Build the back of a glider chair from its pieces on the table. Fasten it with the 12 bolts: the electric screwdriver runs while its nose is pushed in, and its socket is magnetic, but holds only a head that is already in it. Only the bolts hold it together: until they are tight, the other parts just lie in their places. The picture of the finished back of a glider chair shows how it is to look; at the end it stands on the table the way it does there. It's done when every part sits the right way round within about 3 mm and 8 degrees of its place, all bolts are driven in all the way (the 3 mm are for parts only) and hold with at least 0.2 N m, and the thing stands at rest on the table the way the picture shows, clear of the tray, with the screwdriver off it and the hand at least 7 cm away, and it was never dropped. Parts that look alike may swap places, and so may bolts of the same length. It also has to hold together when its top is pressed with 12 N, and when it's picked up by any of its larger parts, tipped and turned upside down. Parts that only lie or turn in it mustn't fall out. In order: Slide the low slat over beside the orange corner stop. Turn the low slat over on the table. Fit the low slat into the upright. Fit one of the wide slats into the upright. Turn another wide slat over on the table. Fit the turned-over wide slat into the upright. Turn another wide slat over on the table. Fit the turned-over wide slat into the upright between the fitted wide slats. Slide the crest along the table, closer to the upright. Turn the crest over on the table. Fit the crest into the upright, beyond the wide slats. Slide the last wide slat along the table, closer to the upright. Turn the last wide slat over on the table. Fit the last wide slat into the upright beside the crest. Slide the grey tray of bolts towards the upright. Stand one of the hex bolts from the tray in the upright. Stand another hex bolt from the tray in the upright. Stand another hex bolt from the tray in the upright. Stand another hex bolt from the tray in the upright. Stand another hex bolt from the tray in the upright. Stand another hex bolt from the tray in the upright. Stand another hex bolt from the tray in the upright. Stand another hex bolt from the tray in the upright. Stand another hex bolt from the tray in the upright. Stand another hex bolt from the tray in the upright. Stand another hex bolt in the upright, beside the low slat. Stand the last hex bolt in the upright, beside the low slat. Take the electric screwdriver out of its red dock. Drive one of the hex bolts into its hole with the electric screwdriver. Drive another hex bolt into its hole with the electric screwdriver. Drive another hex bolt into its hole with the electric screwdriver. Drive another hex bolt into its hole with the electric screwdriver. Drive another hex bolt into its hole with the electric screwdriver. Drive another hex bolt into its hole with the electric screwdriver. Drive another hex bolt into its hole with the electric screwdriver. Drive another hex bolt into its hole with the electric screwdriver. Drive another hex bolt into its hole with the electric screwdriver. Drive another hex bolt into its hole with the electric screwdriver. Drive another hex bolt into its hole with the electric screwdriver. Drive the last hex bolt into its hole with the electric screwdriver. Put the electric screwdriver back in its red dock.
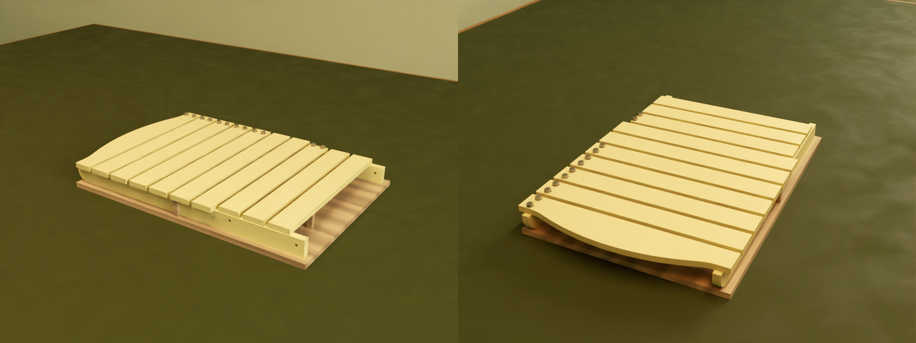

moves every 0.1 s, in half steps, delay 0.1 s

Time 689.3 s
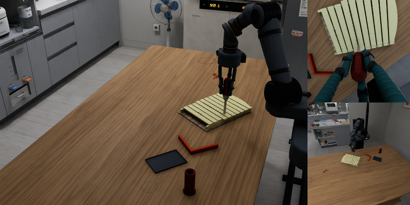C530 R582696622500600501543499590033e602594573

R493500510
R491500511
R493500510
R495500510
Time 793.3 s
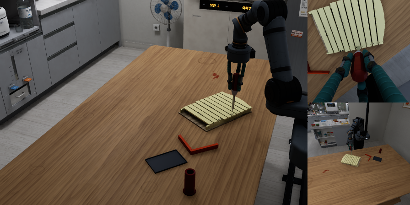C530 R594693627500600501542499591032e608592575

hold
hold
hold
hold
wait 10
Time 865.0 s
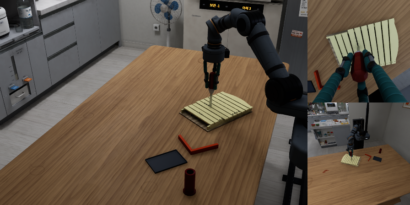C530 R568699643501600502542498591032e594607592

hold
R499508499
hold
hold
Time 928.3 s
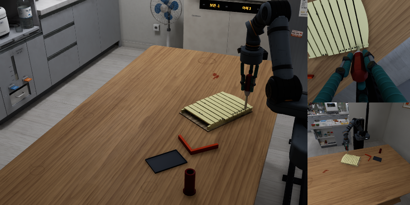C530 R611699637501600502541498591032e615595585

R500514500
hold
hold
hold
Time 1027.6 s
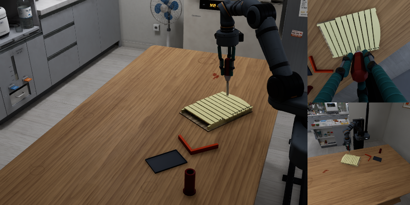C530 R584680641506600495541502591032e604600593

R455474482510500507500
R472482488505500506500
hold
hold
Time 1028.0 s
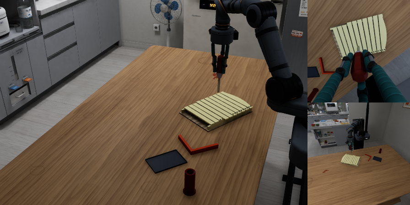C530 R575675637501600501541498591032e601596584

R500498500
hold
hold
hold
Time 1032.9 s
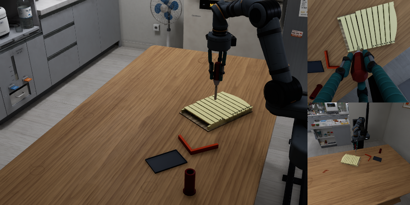C530 R569676617501600502541497591032e599591569

R469498403
R472498403
R473500404
R471500406
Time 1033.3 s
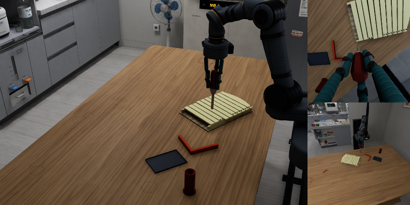C530 R563676596501600502541497591032e599588553

R469500406
R469502403
R467502401
R467500401
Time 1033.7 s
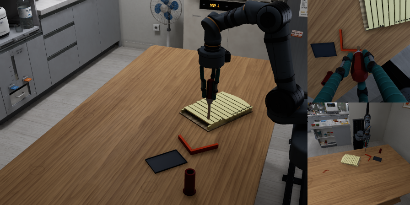C530 R556677575502600502541497591032e599586540

R467500404
R469502409
R469502409
R470500407
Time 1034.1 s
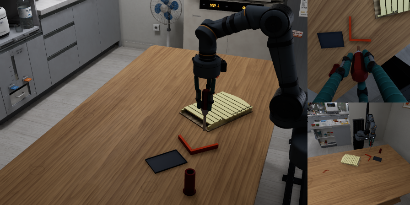C530 R549678555502600502541497591032e598586529

R473498404
R473500402
R472500403
R467502404e483512447
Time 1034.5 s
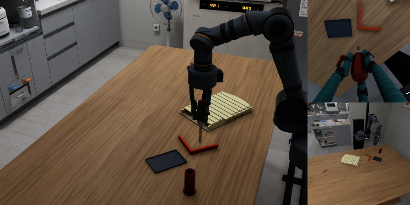C530 R543678534502600502541497591032e596586520

R466500406e479522432
R469498406e482532426
R471496411e488538429
R474498420e489546436
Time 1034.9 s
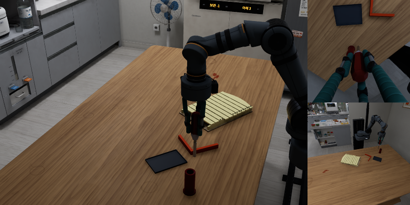C530 R536678513502600501541498591032e592591506

R479500434e493542452
R484500451e495532469
R491498473
hold
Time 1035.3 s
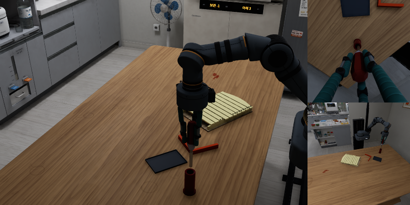C530 R532678501502600502541497591032e589600496

hold
R500498500
hold
hold
hold
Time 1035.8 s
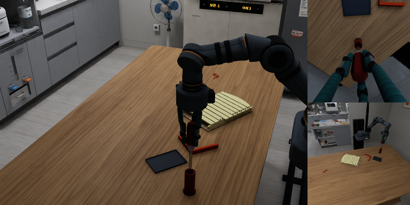C530 R532678500502600502541498591032e589600495

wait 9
R500502500
R500506500e503510497
R501514501
R503522500e502518496
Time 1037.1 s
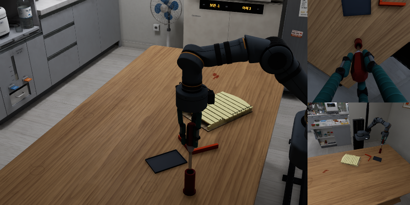C530 R531680500502600502541498591032e589601495

R501530501
R501534501e502530496
R500542500e503540494
R500546500e500546494
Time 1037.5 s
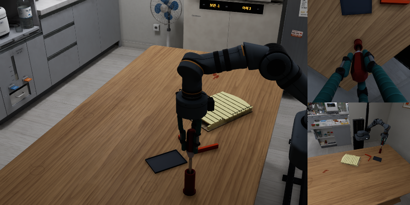C530 R532687500502600501541498591032e589606494

R500546497e502546496
R501546499e503546497
R500540500
R499528501e500528500
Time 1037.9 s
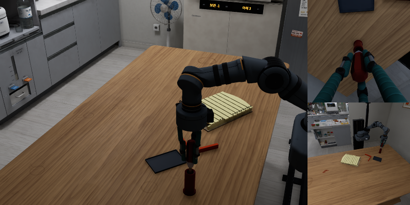C530 R532698500502600502541498591032e589616494

R501518501
R501514501
R500506500e503510500
R501506501
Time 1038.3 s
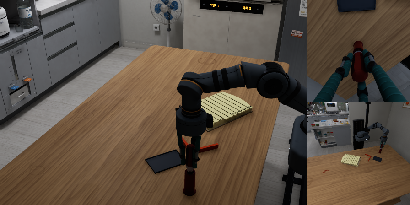C530 R532702500502600502541498591032e589620494

hold
R500496500
hold
hold
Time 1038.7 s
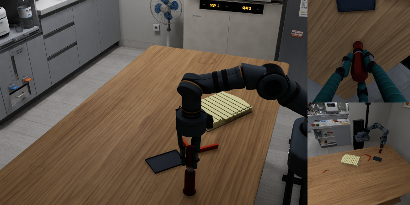C530 R532702500502600502541498591032e589622494

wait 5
R500500500
R500502500
R500504500
R500504500
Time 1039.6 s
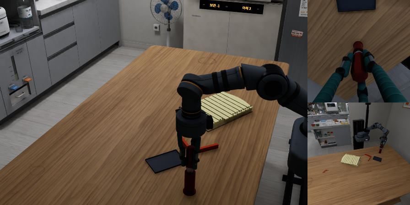C530 R532703500502600502541498591032e589622494

R501504499e503512500
R501504499
R501504501
R500502503
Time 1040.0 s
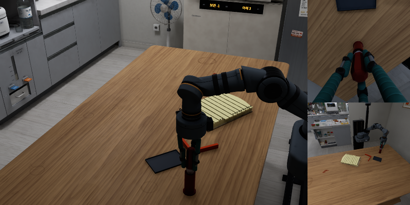C530 R532704500502600502541498591032e589624494

R500504503
R500504500
R500504500
R501504501
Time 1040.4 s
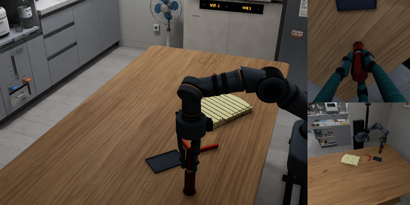C530 R532705500502600502541498591032e589624494

R500498500
hold
hold
hold
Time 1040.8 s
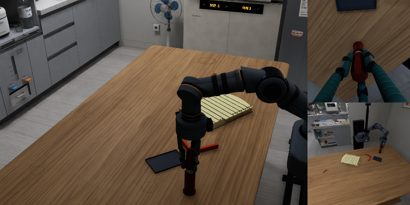C530 R532705500502600502541498591032e589624494

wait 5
R501500501500500500515
R501500501500500500512
hold
hold
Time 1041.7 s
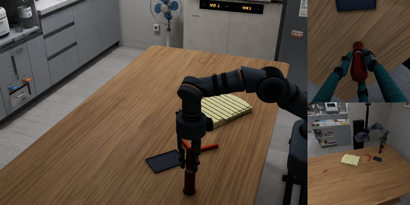C530 R532705501502600502541498591043e589624494

hold
hold
R500498500500500500512
R500494500
R500486500
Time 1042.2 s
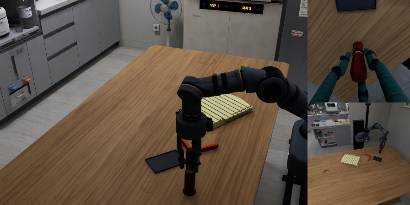C530 R532705501502600502541498591046e589624494

R500472500
R500456503
R499442501
R499434499
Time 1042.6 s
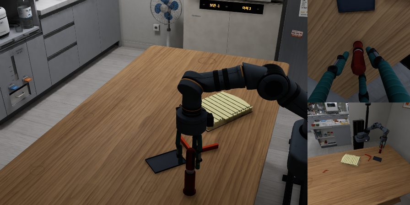C530 R532699501501600502541498591057e589621494

R499428499
R500430500
R500436500
R500448500
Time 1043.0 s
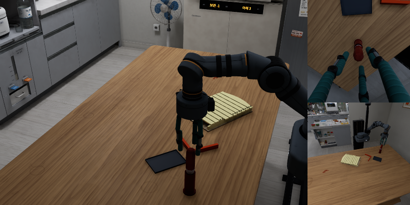C530 R532684501501600502541498591057e589615494

R500464500
R500480500
hold
hold
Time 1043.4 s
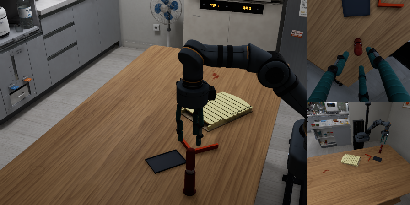C530 R532675501501600502541498591057e588612495

hold
hold
hold
hold
